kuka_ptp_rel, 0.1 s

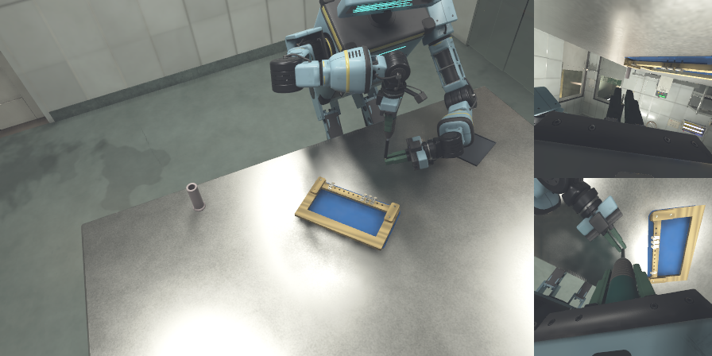R joints 151 36 -101 106 115 -89 22, 468 -145 265, 1 1 -100, 73 -69 1, 36. L joints 75 5 -48 77 104 -70 112, 471 -135 95, -34 -90 -25, 93 -36 0, 8. Torso joints 349. Base. Camera 1320 -745 1197, -65 14 -75, 33 93 -12

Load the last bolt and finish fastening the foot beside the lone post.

R: PTP_REL {A1 0.13, A2 0.11, A3 0.08, A4 0.15, A5 0.12, A6 -0.11, A7 0.07}
R: GRIP(0.0)
L: PTP_REL {A1 0.04, A2 0.09, A3 0.06, A4 0.06, A5 0.06, A6 -0.08, A7 0.04}
L: GRIP(8.8)
